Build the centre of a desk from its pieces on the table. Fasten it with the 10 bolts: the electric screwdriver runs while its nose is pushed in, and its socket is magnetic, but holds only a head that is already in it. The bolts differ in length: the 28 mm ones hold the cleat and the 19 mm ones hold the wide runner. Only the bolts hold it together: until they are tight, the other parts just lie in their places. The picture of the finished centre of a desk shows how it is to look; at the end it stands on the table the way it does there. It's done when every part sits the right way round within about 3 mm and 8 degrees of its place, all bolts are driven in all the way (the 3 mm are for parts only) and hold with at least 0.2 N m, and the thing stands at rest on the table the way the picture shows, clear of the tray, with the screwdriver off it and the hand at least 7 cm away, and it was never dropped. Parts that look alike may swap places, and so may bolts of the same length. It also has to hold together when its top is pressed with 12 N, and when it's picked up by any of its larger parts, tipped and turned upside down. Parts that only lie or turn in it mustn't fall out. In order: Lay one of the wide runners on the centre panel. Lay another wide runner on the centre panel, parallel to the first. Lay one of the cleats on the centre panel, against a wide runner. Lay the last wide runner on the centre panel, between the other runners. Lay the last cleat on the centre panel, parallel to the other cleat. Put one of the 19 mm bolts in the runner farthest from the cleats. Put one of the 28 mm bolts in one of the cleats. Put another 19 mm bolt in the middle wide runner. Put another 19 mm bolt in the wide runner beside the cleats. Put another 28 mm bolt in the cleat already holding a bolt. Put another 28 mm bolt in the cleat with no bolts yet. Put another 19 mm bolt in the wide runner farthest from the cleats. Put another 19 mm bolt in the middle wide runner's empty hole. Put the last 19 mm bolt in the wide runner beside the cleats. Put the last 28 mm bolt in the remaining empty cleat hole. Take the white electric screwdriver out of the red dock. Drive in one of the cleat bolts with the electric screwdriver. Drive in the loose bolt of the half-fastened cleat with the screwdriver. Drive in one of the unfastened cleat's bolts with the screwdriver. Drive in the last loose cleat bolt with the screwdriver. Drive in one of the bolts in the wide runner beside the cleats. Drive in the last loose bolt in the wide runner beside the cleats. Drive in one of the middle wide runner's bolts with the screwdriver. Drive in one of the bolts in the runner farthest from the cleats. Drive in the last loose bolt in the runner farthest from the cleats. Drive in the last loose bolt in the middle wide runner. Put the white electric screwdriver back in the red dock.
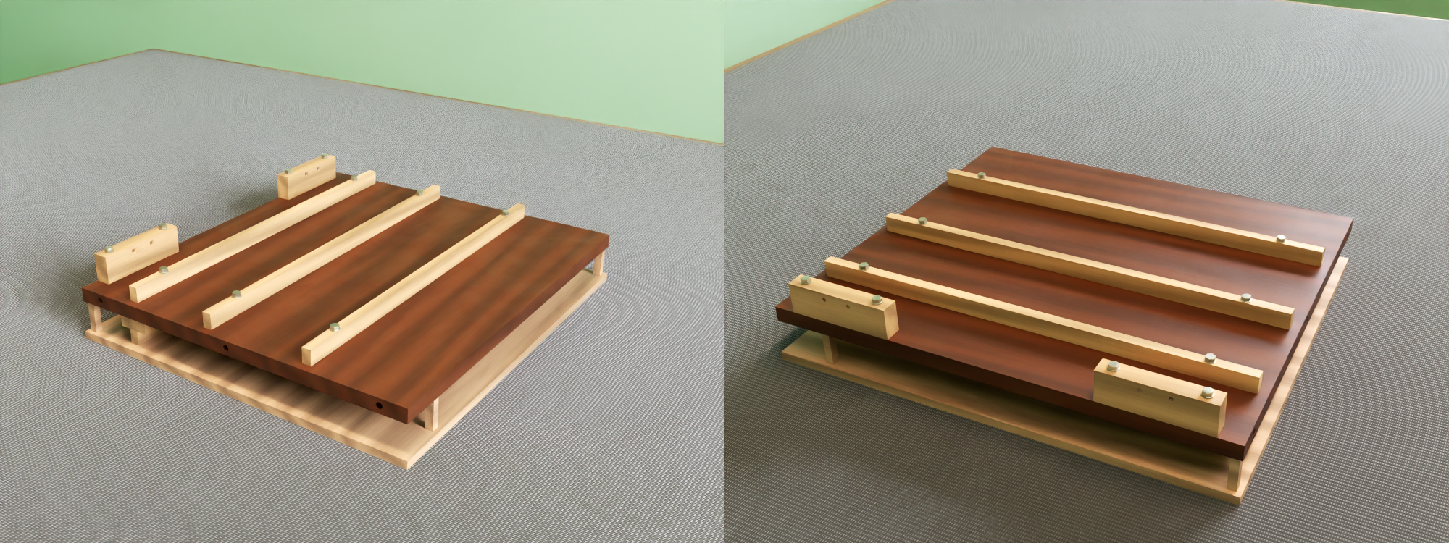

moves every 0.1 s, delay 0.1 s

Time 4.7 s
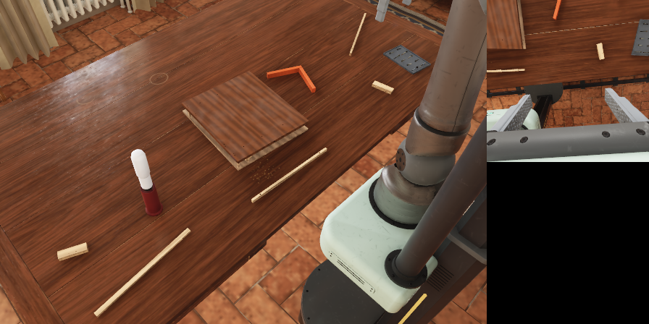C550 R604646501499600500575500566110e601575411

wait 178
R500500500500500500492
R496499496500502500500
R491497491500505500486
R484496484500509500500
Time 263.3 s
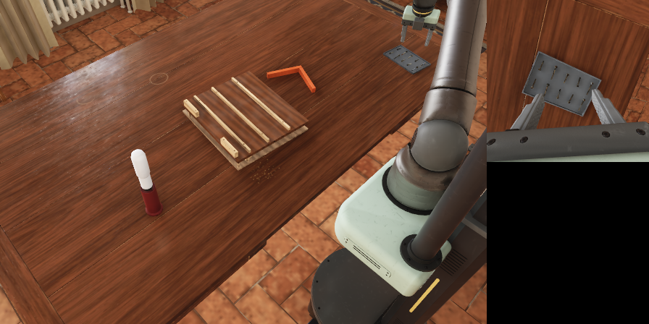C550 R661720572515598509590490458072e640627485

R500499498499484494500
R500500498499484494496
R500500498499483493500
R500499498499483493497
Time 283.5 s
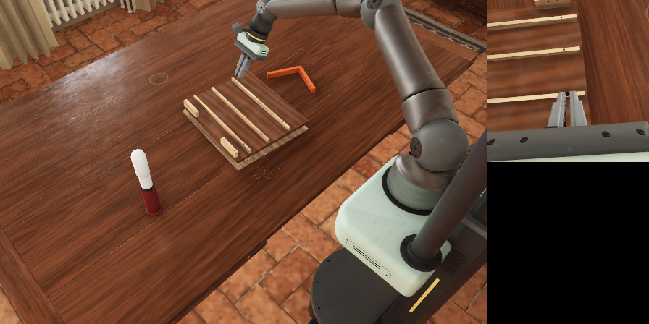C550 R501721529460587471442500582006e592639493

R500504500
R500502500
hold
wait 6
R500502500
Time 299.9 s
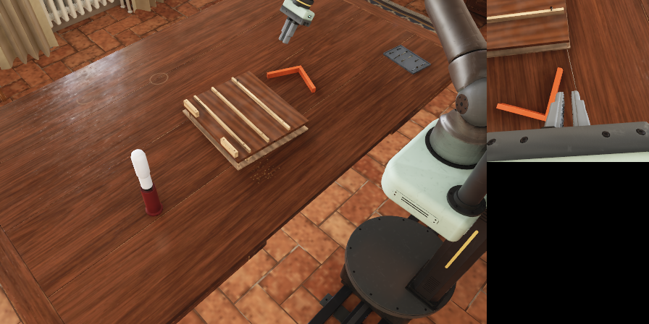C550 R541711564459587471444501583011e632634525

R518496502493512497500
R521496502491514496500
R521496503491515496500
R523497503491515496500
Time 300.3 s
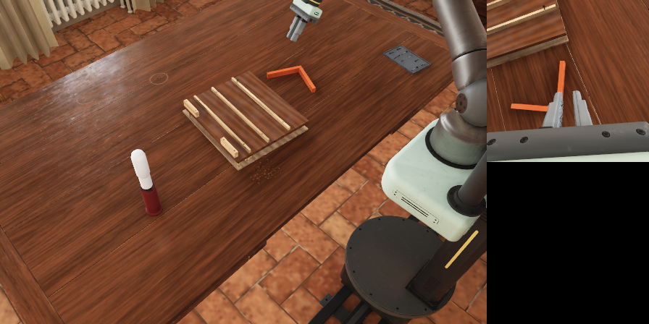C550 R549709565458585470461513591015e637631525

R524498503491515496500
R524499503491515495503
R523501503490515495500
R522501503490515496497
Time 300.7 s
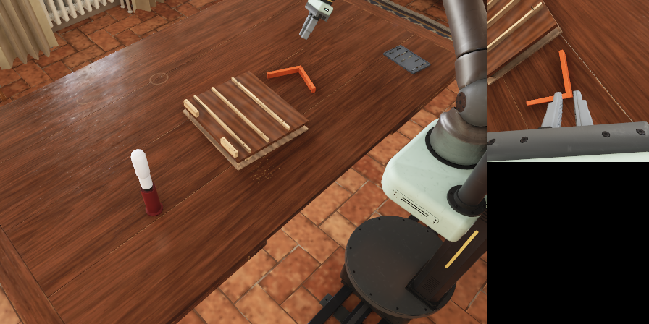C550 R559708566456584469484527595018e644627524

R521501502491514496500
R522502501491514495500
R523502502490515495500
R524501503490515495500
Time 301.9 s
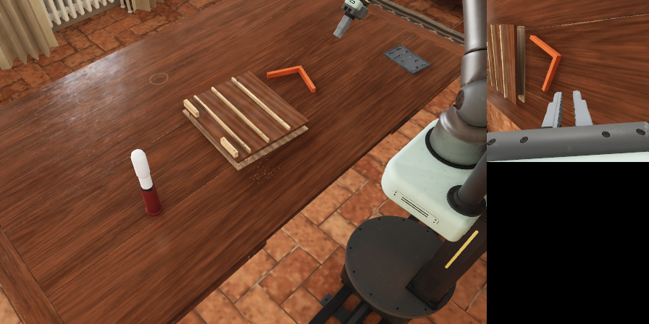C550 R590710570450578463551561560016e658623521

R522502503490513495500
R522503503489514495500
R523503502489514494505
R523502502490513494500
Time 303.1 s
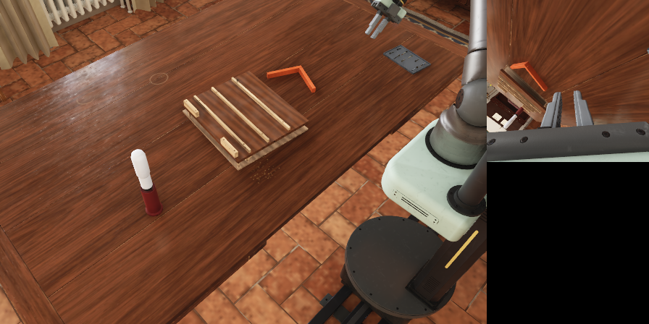C550 R620713573445572458583554484018e667625521

R524501503489513494500
R523501503489512494500
R524502503489512494504
R524503502488513493500
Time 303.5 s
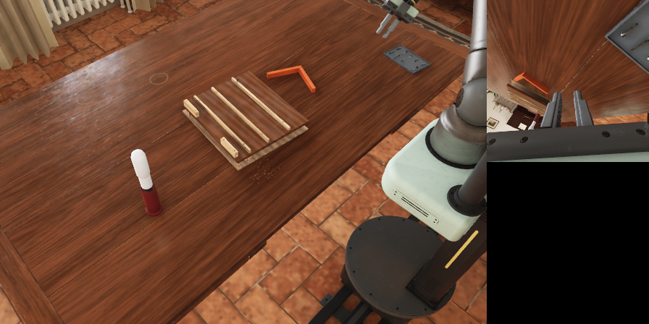C550 R632713575443570457581539456019e671628522

R523505502488512493497
R521508503489512493500
R521513503489512493500
R521516502489512493500
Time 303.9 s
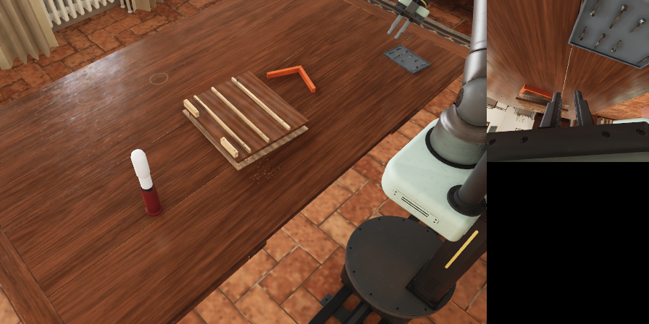C550 R641716576442568456575523438019e673632523

R519520502489511494500
R517522503491509495500
R514522503493507496500
R509521501496504497500
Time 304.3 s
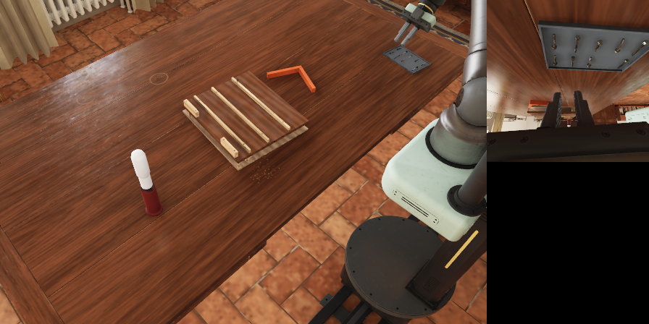C550 R650724577441566454565505424019e675641526

R505518500498502499500
R502513500
R500508501
R499504500
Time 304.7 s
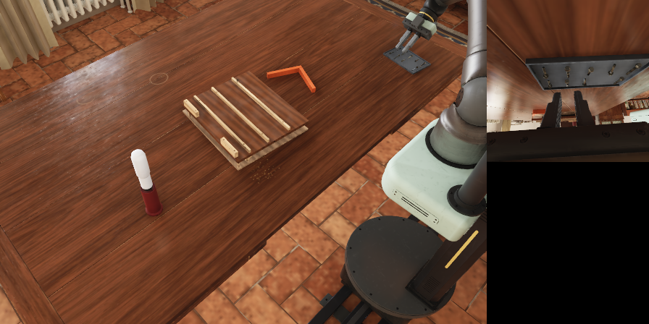C550 R653732577440565454561500421019e676647527

hold
hold
hold
hold
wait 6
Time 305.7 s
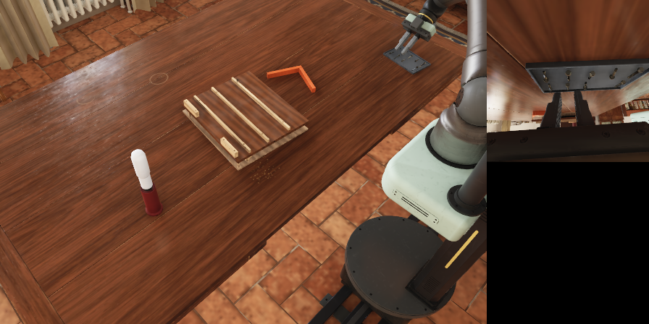C550 R652733577440566454561501421019e676648527

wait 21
R500501500500500500496
R499502499
R499504498
R499504499
R500504500
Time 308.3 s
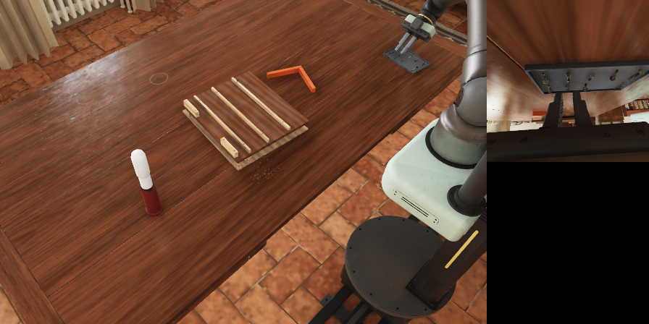C550 R652734576440566454561501421015e676648527

R500503500
R499503499
R499503499
hold
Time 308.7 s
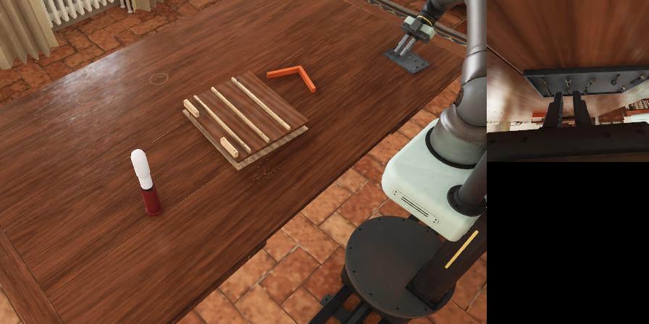C550 R652736576440566454561501421015e676649528

hold
R501500500500500500486
hold
R500500500
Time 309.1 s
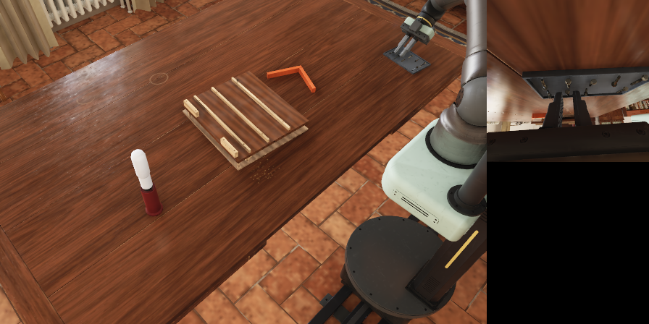C550 R652736576440566454561501421010e676649528

hold
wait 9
R500498500
R500493500
R500487499
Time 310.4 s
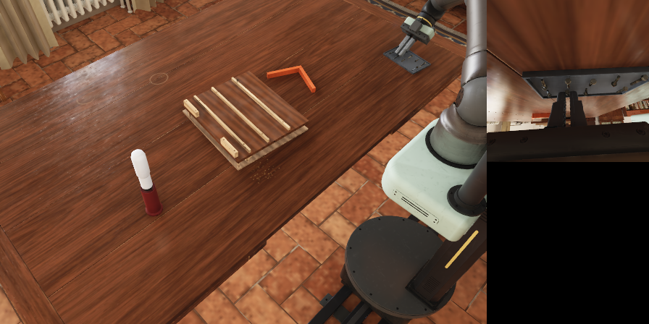C550 R652735576440566454561501421006e676649528

R499482499
R499482500
R499488500
R499494500
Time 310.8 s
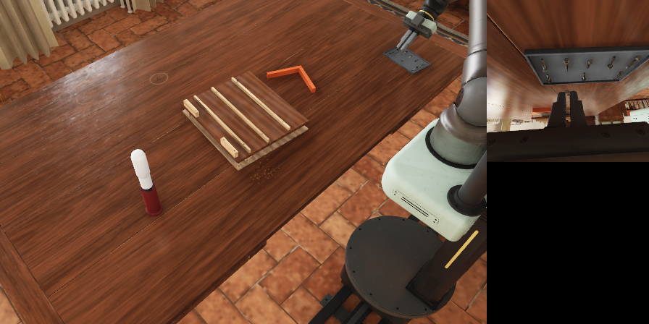C550 R652729576440566454561501421006e675644526

R500498501
hold
hold
hold
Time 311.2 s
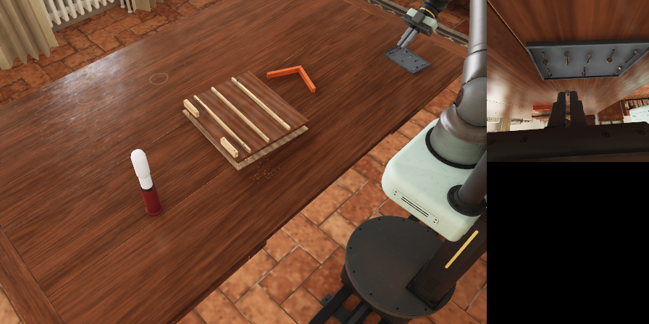C550 R652727576440566454561501421006e675643526

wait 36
R498498499501499500500
R492495497502498501500
R484490494504496503500
R476486490507492505500
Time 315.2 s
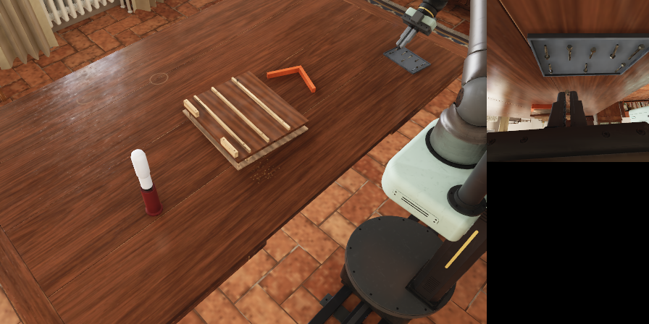C550 R649726575440566454563503422006e675641526

R470482487510490506500
R466480485511489506500
R464480484511488507500
R462484484511488508500
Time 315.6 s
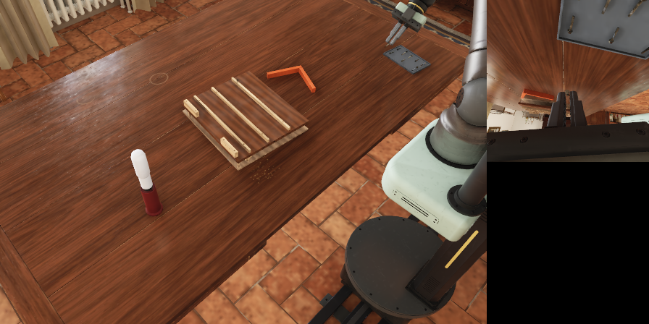C550 R635718569442568455573520435006e671629522

R461488485511488508500e493481490
R460492485511488507500
R460495485511487507500
R460496485511487508500
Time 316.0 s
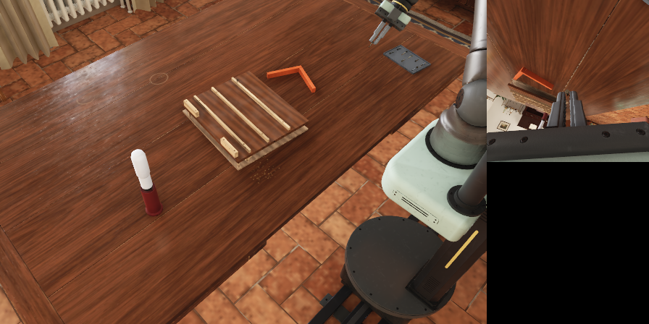C550 R615713562443569456581541459006e665618517

R462497485511488508500
R461497485512488508500
R459498485512487507500
R458497485511487507500
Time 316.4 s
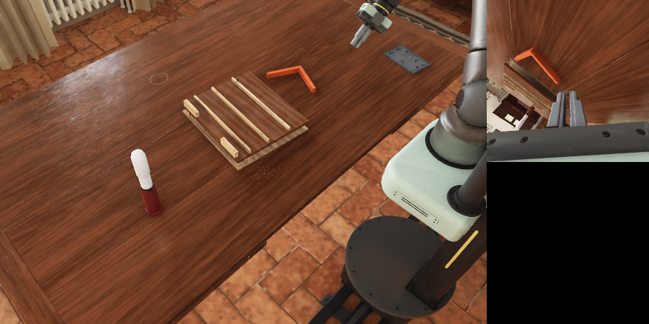C550 R599712556443570457582554480006e662615516

R458496484511487507500
R461497484511488507500
R462498485511488507500e491500500
R462497486511487507500
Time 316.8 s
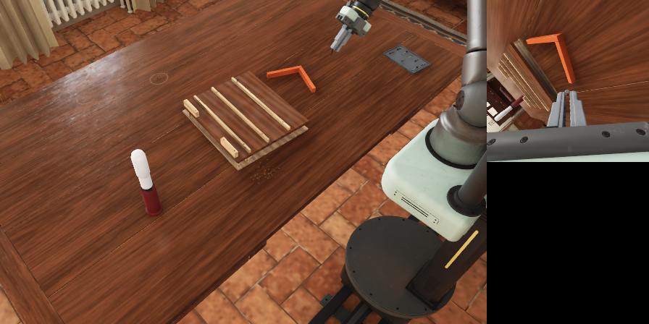C550 R579710549444572459576565510006e655613515

R463496485511487507500
R463496484511487507500
R463496485511487507500
R461496486511487507500
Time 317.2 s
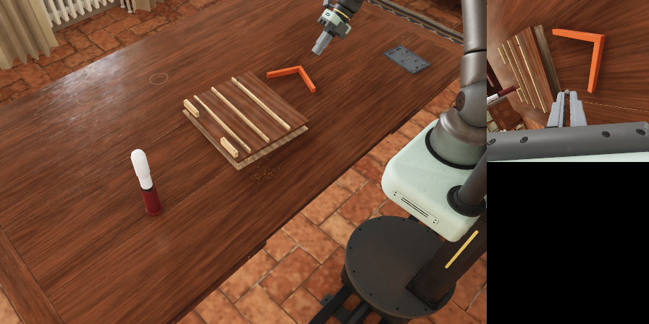C550 R564709543445573460566568533006e650613515

R459496486510487507500
R459496485510486507500
R460498485511486507500
R460498484511487507500
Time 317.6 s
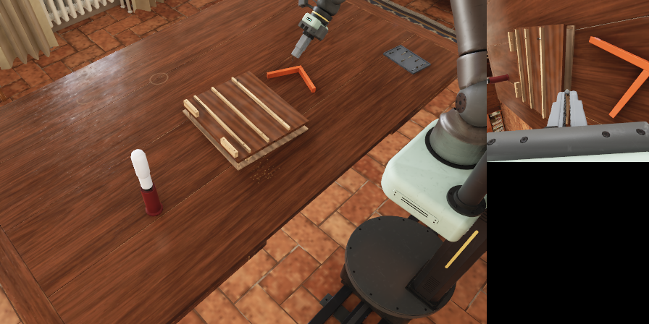C550 R546707537446574460549566557006e641615516

R461498484511487506500
R462497484511487506500
R461497484511487507500
R460496485510486507500
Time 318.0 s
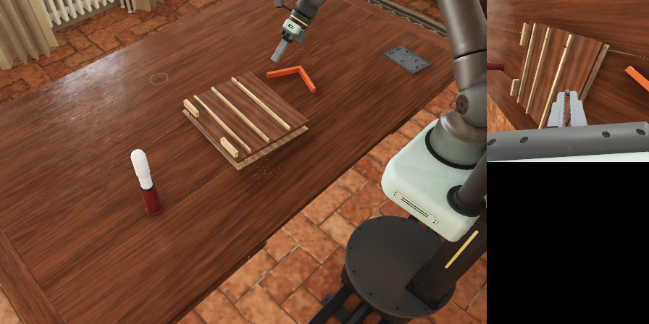C550 R528706530447576461529559576006e631617516

R460495485510486506500
R460497484510486506500
R461499483510486507500
R462498484511487507500
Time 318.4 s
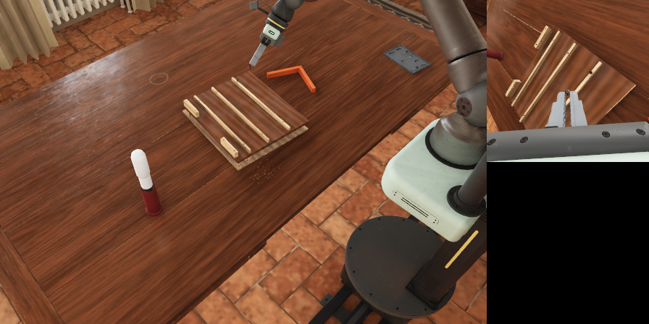C550 R508705522448577462502546589006e615623514

R462497484511487506500
R461497484510486506500
R461498484510486506500
R462499484510486506500
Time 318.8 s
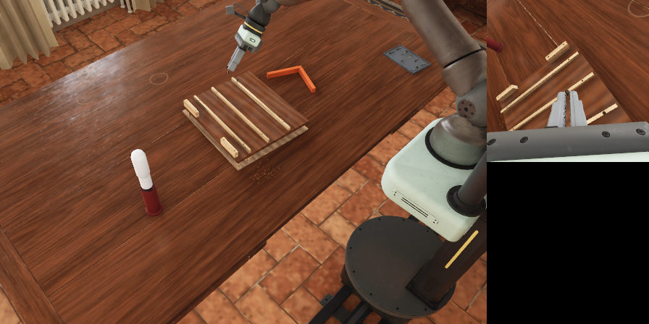C550 R493704516449578463481532593006e605627512

R462501484510486506500
R462502484510486506500
R462503483510486506500
R464506484509487506500
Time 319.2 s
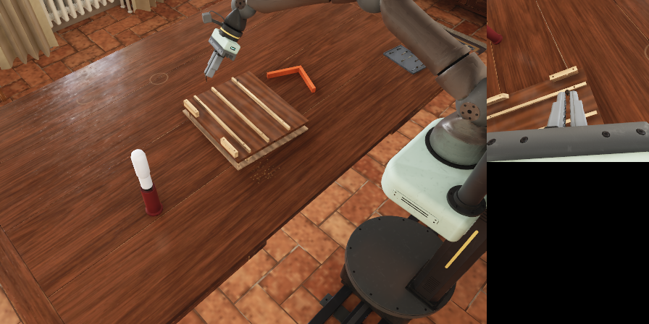C550 R473704508451579464456513589006e587638503

R468510487508488505500
R474513491507491504500
R481516495505494503500
R491518498502497502500
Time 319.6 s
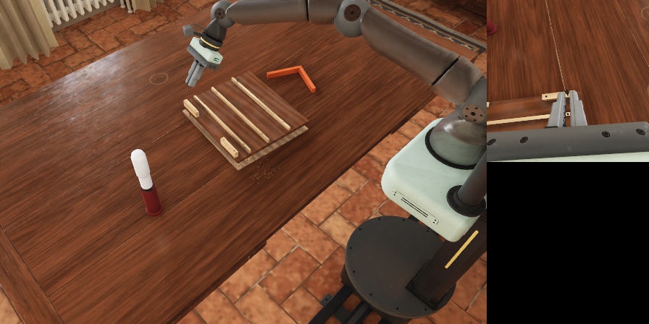C550 R462710504451580465443501582006e575650495

R498519499
R500514500
R499509500
R499505500
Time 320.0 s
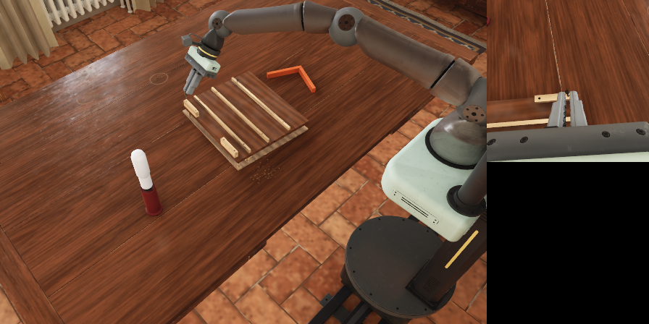C550 R461716504451580465442500582006e574654496

hold
R500500500
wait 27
R500501500
R501503500
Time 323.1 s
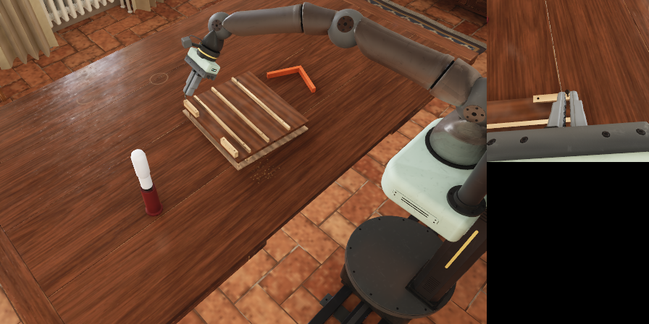C550 R461717504451580465442501582006e574655495

R501505501
R500505501
R500503499
hold
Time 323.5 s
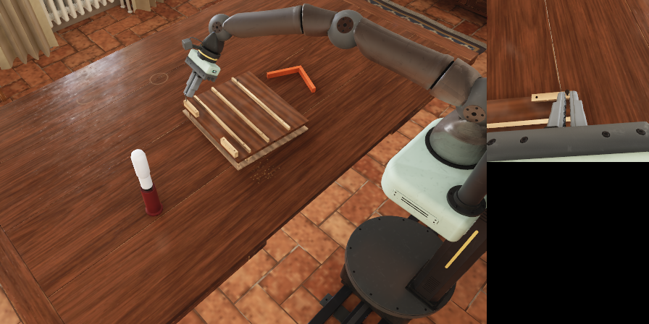C550 R461718504451580465442501582006e574655496

R500501500
R499502500
R499503500
R500504500
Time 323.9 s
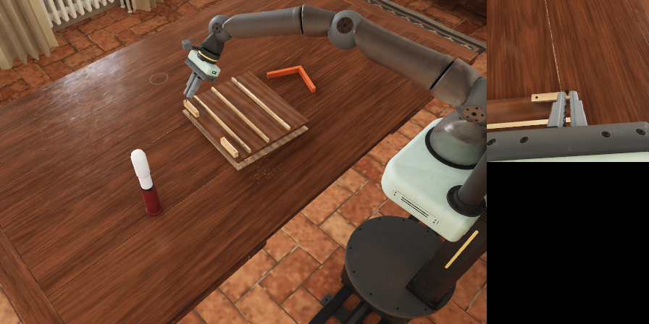C550 R461719503451580465442501582006e574656496

R500505500
R499506500
R499506499
R500505499
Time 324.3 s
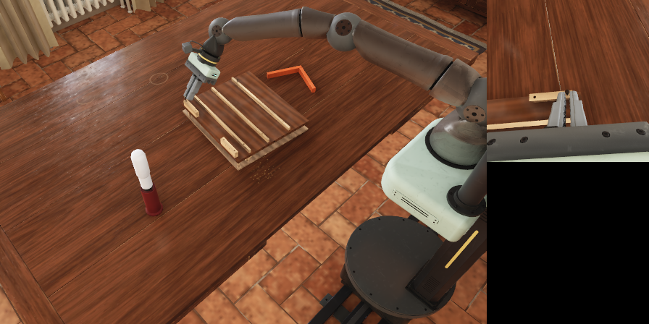C550 R461722503451580465442501582006e573657495

R500503500
hold
hold
hold
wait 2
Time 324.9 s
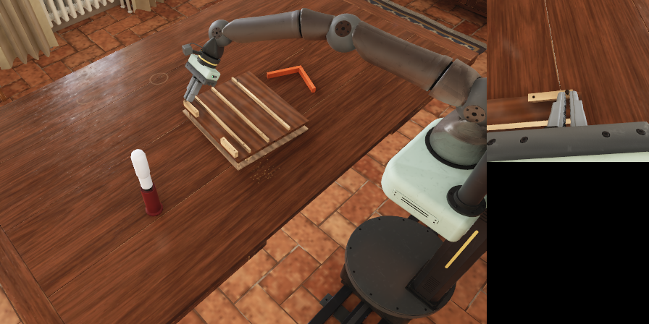C550 R461723503451580465442501582006e573658495

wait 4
R501501501
R502501501
R501500501
hold
hold
